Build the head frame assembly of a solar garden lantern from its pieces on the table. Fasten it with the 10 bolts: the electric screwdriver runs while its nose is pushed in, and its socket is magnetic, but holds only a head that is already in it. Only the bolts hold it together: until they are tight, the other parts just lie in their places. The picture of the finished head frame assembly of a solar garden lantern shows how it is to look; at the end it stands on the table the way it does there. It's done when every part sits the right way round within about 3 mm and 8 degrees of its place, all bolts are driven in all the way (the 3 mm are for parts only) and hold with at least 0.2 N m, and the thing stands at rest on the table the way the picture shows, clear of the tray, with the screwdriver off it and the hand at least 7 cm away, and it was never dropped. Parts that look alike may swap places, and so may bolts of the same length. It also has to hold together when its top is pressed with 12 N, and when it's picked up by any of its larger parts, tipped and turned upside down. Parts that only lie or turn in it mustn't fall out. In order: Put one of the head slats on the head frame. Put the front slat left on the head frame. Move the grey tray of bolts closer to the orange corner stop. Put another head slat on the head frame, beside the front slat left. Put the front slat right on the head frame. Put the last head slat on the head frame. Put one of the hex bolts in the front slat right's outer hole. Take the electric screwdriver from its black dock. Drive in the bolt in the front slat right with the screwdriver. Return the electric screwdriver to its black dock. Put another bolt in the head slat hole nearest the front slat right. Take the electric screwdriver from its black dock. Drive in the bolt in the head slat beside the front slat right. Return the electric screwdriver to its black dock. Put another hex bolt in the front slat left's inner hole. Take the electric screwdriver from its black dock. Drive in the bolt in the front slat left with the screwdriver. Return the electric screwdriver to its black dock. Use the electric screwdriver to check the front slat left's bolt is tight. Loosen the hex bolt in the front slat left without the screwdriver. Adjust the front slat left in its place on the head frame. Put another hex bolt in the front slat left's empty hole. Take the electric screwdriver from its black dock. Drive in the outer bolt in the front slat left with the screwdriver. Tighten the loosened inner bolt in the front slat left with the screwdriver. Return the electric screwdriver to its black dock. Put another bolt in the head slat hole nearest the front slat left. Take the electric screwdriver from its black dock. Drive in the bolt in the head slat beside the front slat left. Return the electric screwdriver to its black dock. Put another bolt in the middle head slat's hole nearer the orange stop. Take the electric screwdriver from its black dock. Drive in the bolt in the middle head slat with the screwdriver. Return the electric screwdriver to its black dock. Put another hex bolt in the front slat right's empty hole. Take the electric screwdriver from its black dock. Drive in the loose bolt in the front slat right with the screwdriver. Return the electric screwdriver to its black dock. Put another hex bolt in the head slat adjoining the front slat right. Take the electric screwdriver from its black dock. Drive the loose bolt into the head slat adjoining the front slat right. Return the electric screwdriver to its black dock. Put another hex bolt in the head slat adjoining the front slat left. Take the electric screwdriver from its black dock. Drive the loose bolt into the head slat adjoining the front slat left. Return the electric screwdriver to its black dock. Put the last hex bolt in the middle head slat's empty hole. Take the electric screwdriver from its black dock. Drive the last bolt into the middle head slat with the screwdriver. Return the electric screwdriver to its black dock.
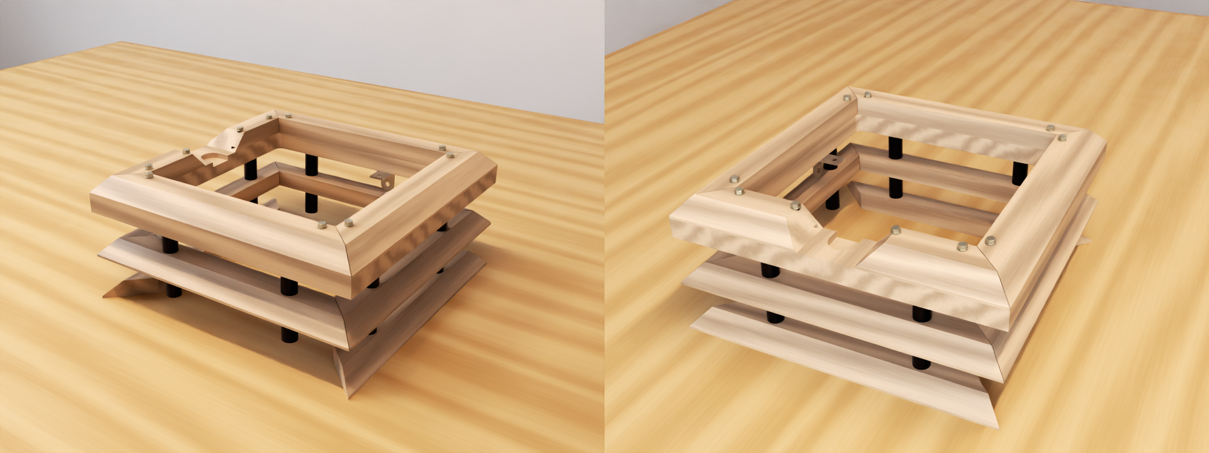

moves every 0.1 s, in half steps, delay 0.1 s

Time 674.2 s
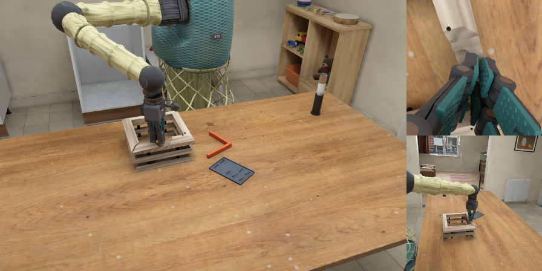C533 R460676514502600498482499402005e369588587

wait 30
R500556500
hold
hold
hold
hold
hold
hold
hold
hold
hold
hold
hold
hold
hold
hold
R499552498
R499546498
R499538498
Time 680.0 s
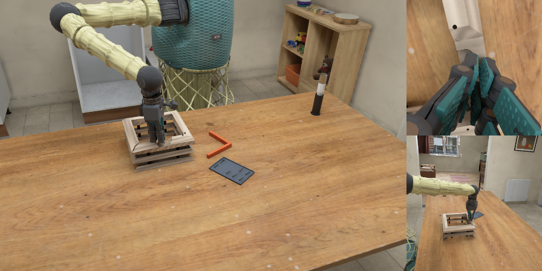C533 R460676514506600500490500400005e368589589

R501502507500460500500
R499502508500460500500
R499500508500460500500
R498500507500462500500
R498500507500462500500
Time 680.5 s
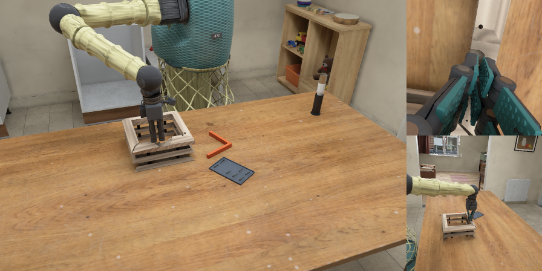C533 R460676516506600501526500404005e367589589

R498500507501462502500
R497500505501462502500e500506500
R497502505500462500500
R495502507500460500500
R495502507500460500500
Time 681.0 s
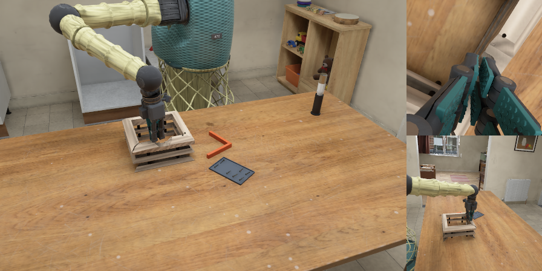C533 R459676517505600504559500419005e366590590

R497502505501462502500
R495502504501462502500
R495502504500462500500
R495502504500462500500
R495502504500462500500
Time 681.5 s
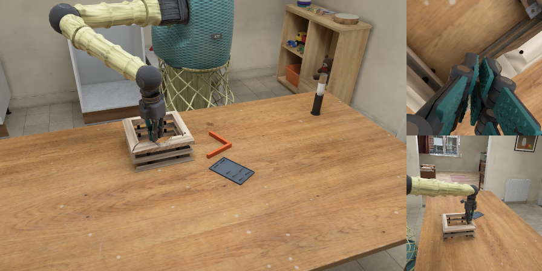C533 R458676518503600505584500445005e366590590

R495502504500462500500e498508501
R493502503500462500500
R493502503500462500500
R493502503501462502500
R494502502500462503500
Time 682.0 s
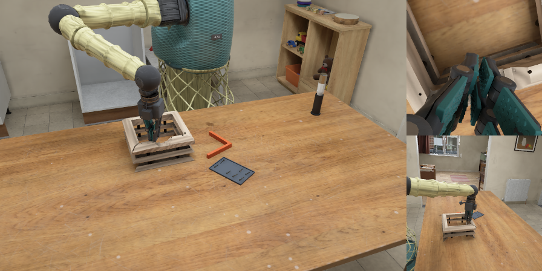C533 R457676519502600506598499478005e365591591

R494502502498462501500
R493502501500462500500
R493502501501466502500
R496502501501478502500
hold
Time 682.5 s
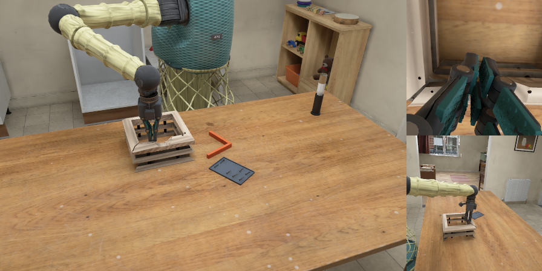C533 R455676519500600506599500513005e365590591

hold
hold
hold
hold
hold
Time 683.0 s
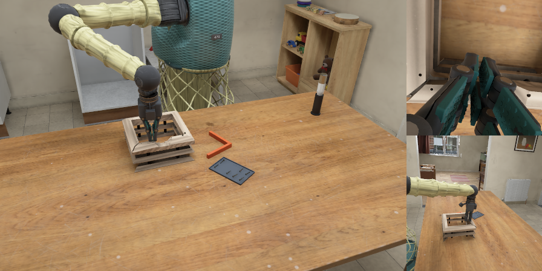C533 R455676519499600506598500517005e365590591

hold
hold
hold
hold
hold
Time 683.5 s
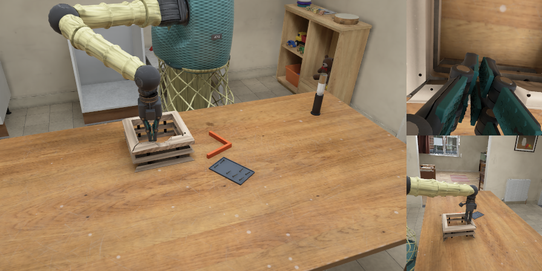C533 R455676519499600506598500517005e365590591

hold
hold
hold
hold
hold
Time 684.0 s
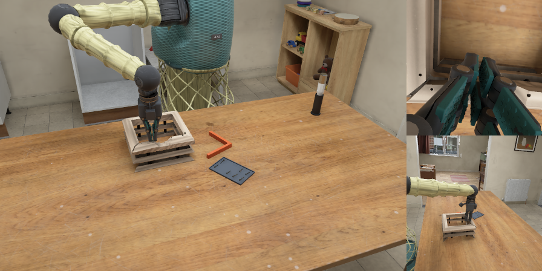C533 R455676519499600506598500517005e365590591

hold
hold
hold
hold
hold
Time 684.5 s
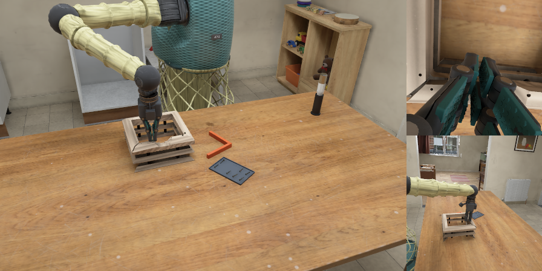C533 R455676519499600506598500517005e365590591

hold
hold
hold
hold
hold
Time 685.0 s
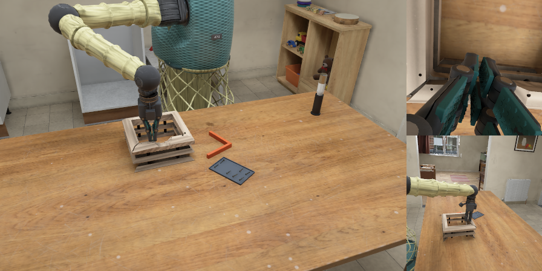C533 R455676519499600506598500517005e365590591

hold
hold
hold
hold
hold
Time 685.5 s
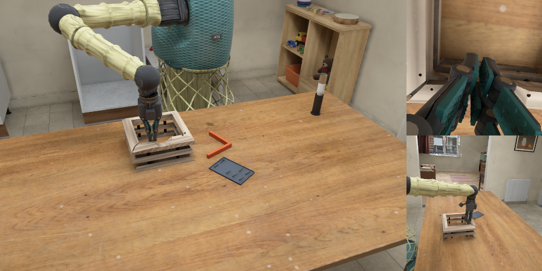C533 R455676519499600506598500517005e365590591

hold
hold
hold
hold
hold
